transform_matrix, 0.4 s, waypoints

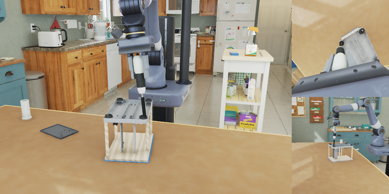R 596 114 308, 7 14 -99, -7 -99 -14, 35. Base. Camera 1422 394 484, -92 -29 -28, -30 95 0
matrix: 0.995 -0.071 0.069 0.596 -0.080 -0.988 0.135 0.114 0.059 -0.140 -0.988 0.308; gripper: 0.035
base: 0.000 0.000 0.000

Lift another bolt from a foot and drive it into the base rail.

matrix: 0.996 -0.054 0.069 0.594 -0.063 -0.988 0.138 0.109 0.060 -0.142 -0.988 0.306; gripper: 0.001
